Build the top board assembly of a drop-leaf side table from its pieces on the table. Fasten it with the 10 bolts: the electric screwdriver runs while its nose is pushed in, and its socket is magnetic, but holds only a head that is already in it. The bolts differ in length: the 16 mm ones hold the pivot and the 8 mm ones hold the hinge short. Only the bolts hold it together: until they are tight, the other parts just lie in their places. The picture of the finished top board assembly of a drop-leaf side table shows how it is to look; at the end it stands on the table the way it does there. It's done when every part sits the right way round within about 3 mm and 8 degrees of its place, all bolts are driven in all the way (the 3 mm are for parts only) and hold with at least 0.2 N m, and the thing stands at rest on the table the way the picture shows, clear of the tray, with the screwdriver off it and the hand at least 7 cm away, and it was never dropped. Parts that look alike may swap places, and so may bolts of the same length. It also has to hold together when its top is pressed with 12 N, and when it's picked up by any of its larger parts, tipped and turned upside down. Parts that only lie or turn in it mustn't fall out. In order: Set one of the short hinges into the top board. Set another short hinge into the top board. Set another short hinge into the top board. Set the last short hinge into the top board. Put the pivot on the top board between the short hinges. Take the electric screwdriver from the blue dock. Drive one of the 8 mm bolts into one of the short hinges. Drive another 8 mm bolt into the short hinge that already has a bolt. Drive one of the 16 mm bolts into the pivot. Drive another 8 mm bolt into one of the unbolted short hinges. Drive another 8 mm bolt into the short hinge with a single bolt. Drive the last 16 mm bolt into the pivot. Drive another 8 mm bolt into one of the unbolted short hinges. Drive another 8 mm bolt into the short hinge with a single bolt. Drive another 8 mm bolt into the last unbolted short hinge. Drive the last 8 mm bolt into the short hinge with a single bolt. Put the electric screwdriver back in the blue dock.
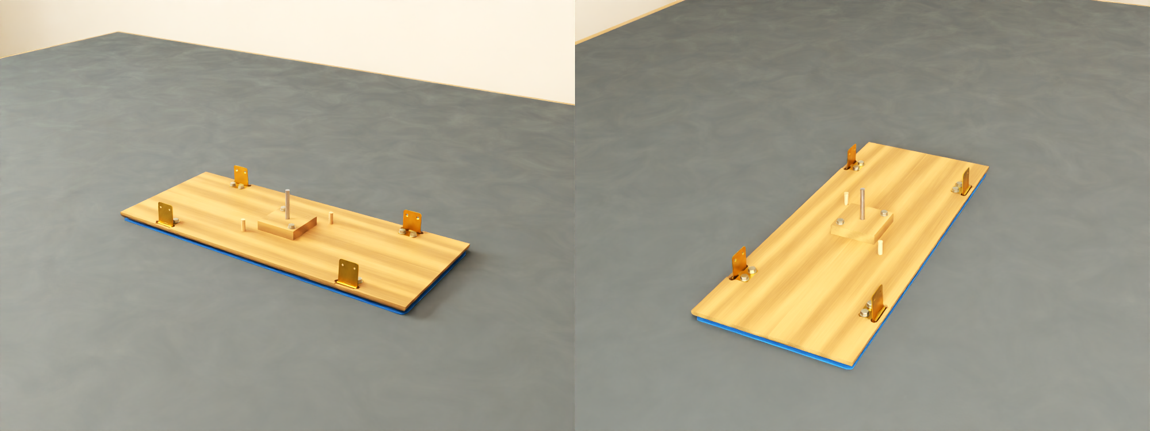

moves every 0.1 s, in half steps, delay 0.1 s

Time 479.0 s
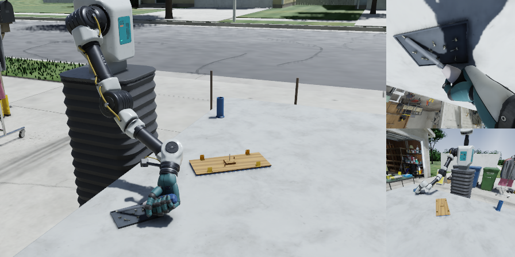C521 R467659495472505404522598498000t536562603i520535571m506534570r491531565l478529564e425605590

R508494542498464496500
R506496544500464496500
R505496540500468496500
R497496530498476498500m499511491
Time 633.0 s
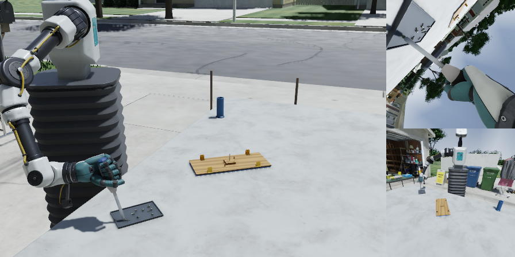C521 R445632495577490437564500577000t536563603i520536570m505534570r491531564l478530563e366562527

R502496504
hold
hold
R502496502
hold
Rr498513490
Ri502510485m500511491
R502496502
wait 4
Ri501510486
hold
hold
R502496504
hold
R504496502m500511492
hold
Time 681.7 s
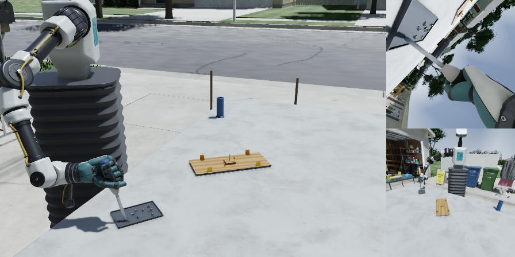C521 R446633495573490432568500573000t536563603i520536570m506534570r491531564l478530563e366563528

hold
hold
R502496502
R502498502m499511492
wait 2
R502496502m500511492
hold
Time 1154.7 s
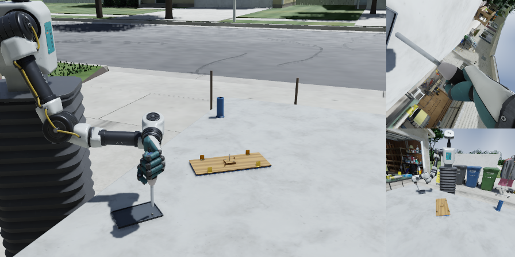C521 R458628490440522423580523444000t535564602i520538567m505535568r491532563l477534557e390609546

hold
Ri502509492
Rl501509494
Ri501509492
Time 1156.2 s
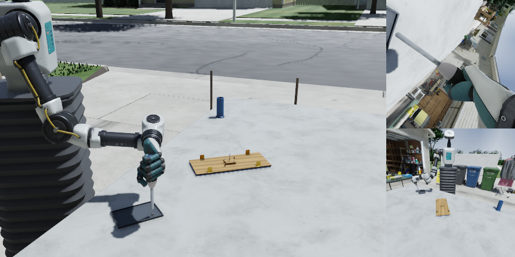C521 R457631488440522423580523444000t535564602i520538567m506536568r491532563l477534556e389609545

R498512502
R498500504502500498500l500509496
hold
hold
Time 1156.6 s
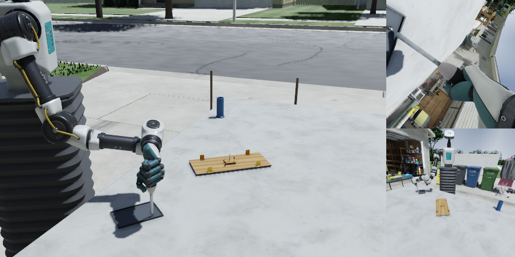C521 R457633488440522423580523444000t535564602i520538567m506536568r491532563l477534557e389609546

Ri500509492
hold
hold
Rr498509486
Ri501509491l501509495
Rm499509493
hold
Rr499510487
hold
hold
Rr500510487
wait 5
Rm500509493
hold
Ri501509492
hold
hold
Rl500509495
hold
hold
hold
hold
Rm500510494
hold
hold
hold
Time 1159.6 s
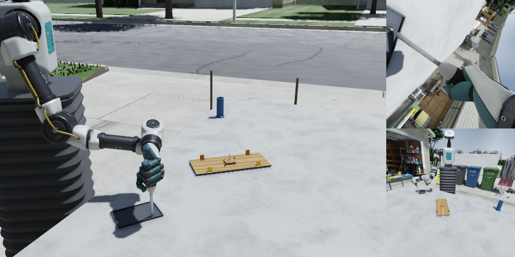C521 R457633488440522423580523444000t535564602i520538567m506536568r491532563l477534557e389609546

Rr499509486
Rm500509493
hold
R502498506
R504502508500498498500
R502502510
R498502506
hold
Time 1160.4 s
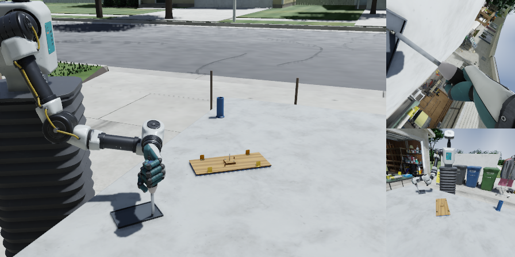C521 R458635489441522422581522445000t535564602i520538567m506536568r491532563l477534557e389609547

R498498502
hold
hold
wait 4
Ri501509491l501509494
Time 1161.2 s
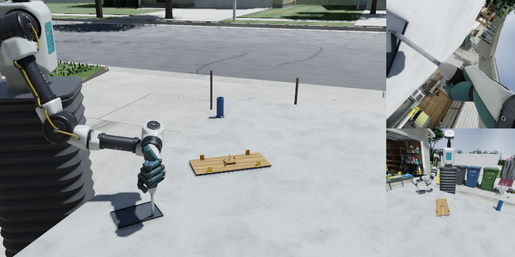C521 R458635490441522422581522445000t535564602i520538567m506536568r491532563l477534557e389609547

hold
Rr499510487
hold
R496496502
Rl501509495
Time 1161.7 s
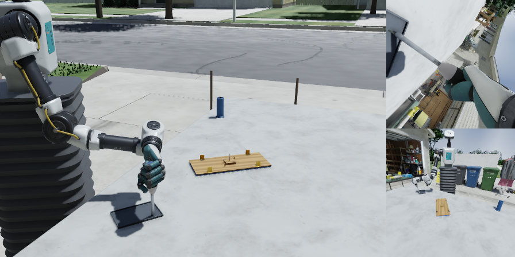C521 R458635490441522422581522445000t535564602i520538567m506535568r491532563l477534556e389609547

R496498504i500509491m499509493
hold
R498498502
R498498502
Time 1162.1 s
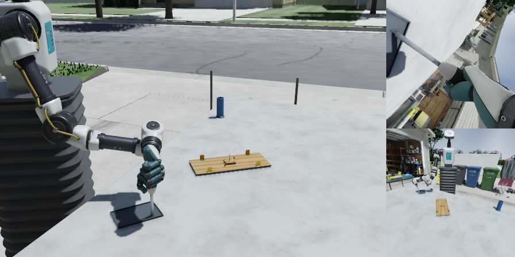C521 R457636490441522422581522445000t535564602i520538567m505535568r491532563l477534556e389609547

hold
hold
R498498502500500500500m500510494
Ri501509492l500509496
R498496502
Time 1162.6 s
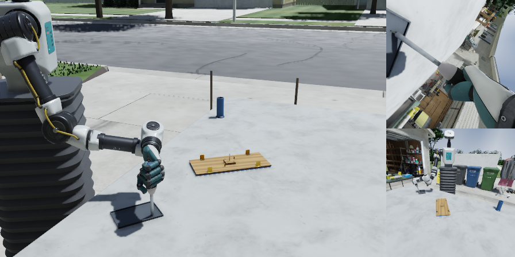C521 R457636490441523423581522445000t535564602i520538567m505536568r491532563l477534557e389609547

hold
Rl501509495
hold
hold
hold
Rm500509493
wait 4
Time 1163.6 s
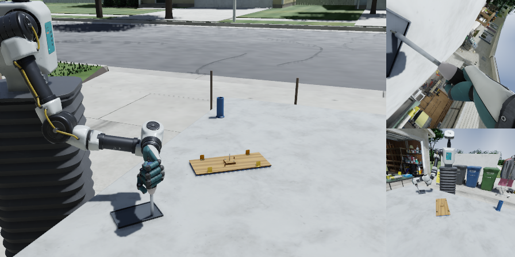C521 R457636490441523423581522445000t535564602i520538567m506536568r491532563l477534557e389609547

hold
R498496502500496500500
R496496504500490500500
R494496504500486500500
R494496504500482500500
R494494502500478500500
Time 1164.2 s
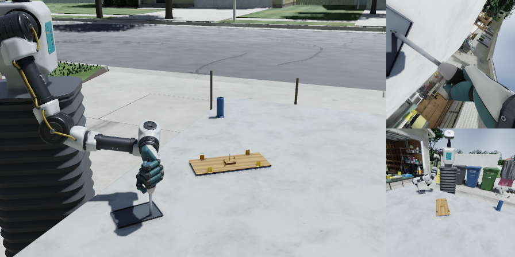C521 R457636490447523419584523451000t535564602i520538567m506536568r491532563l477534557e383611546

R494496502498474500500
R494496504498468498500
R494496506500466498500
R492496508500466500500
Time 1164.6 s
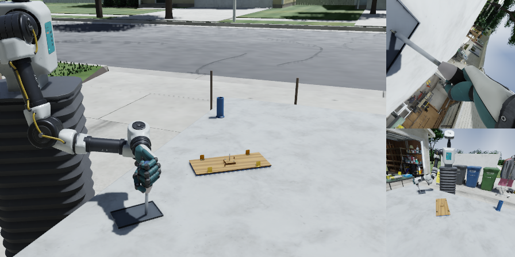C521 R457636490465523409593522469000t535564602i520538567m506536568r491532563l477534557e372614544

R492496508500466500500
R494496510500466500500i501509491
R494496510500466500500l500509495
R494496512500466498500
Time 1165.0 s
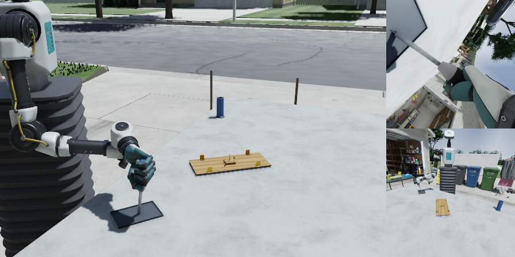C521 R456636491487523403597522493000t535564602i520538567m506536568r491532563l477534557e360614540

R494498514500466498500
R496498514500466500500
R496498514500466500500
R493498516500466500500
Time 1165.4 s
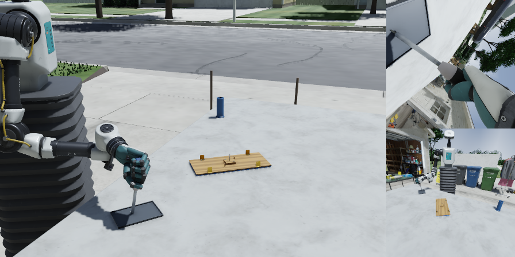C521 R456636494512523403596521517000t535564602i520538567m506536568r491532563l477534557e348612534

R493498518500466500500
R493496518500466500500
R491496520500466500500
R491498520500466500500
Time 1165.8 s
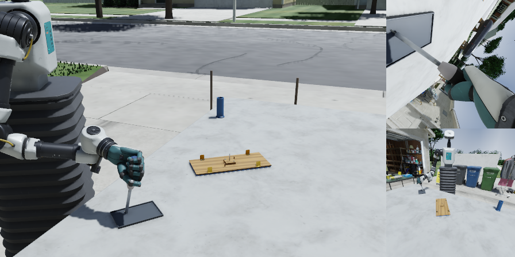C521 R456635497535523409589521539000t535564602i520538567m506536568r491532563l477534557e339607526

R493498520500468500500
R493496516500474500500
R496496514500480500500r500510486
R498498512500484500500i501509492
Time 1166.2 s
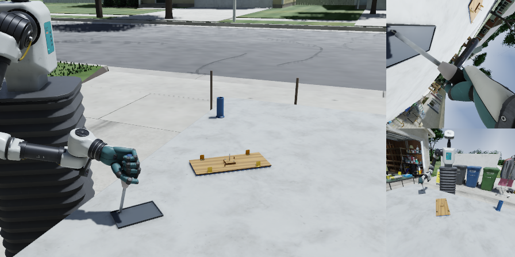C521 R454635501553522418579521557000t535564602i520538567m506536568r491532563l477534557e334601517

R498498510500486500500l501509494
R498498508
hold
hold
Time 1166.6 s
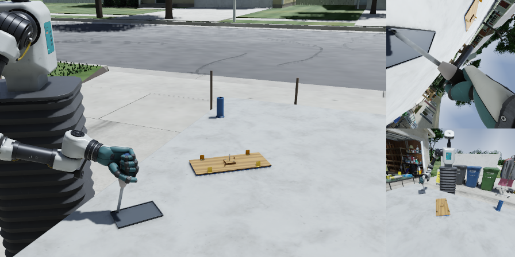C521 R454635503559522422575521563000t535564602i520538567m506535568r491532563l477534556e333599514

hold
hold
Rr499510487l500509495
hold
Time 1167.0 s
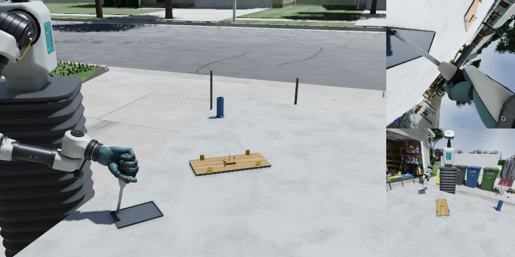C521 R454635502559522422575521563000t535564602i520538567m506535568r491532563l477534556e333599514

hold
hold
hold
hold
hold
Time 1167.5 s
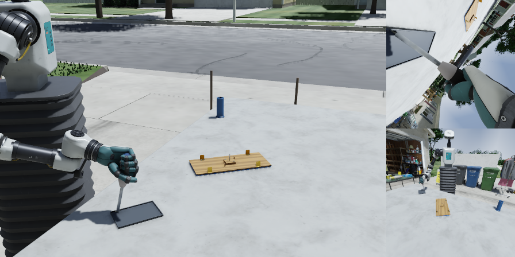C521 R454635502559522422575521563000t535564602i520538567m506535568r491532563l477534556e333599514

Rl501509496
hold
hold
hold
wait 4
